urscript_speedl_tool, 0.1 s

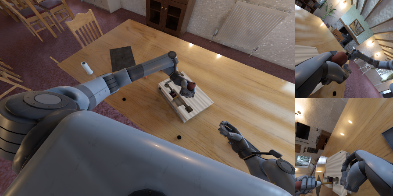R 377 527 123, -75 -1 66, 54 56 62, 0, tips 18 39 107, 24 50 109, 6 43 72, -13 41 64. L 201 444 229, -13 8 -99, -98 -19 11, 0, tips 39 -59 105, 24 -37 71, 6 -35 70, -12 -32 65. Base. Head 21 62. Camera 648, 0 88 47, 100 0 0

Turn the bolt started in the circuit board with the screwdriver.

speedl(in_tool([0.000, 0.000, 0.000, 0.00, 0.00, 0.00]), a=5) # right
rq_move(255) # right
set_thumb([0.000, 0.000, 0.000]) # right
set_index([0.000, 0.000, 0.000]) # right
set_middle([0.000, 0.000, 0.000]) # right
set_ring([0.000, 0.000, 0.000]) # right
speedl(in_tool([-0.001, 0.004, -0.006, 0.00, 0.00, 0.00]), a=5) # left
rq_move(255) # left
set_thumb([0.000, 0.000, 0.000]) # left
set_index([0.000, 0.000, 0.000]) # left
set_middle([0.000, 0.000, 0.000]) # left
set_ring([0.000, 0.000, 0.000]) # left
set_base([0.000, 0.000, 0.00])
set_head([0.00, 0.00])
